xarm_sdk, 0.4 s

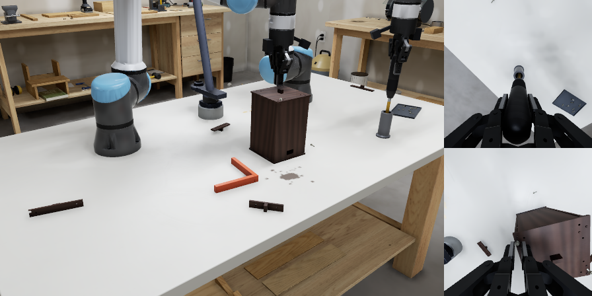R 345 17 224, 0 0 -100, 94 -34 0, 11. L 535 355 248, 0 -1 -100, -77 64 -1, 33. Camera 1212 -871 544, -72 55 -42, 61 79 0
right.set_servo_cartesian([344.7, 16.7, 224.4, -179.8, 0.1, 70.2])
right.set_gripper_position(106)
left.set_servo_cartesian([535.5, 355.0, 248.4, -179.5, -0.5, -130.0])
left.set_gripper_position(332)

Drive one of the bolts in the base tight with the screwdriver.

right.set_servo_cartesian([346.0, 13.3, 234.3, -180.2, -2.9, 69.2])
left.set_servo_cartesian([517.0, 321.5, 299.1, -179.4, -0.5, -123.8])
left.set_gripper_position(237)
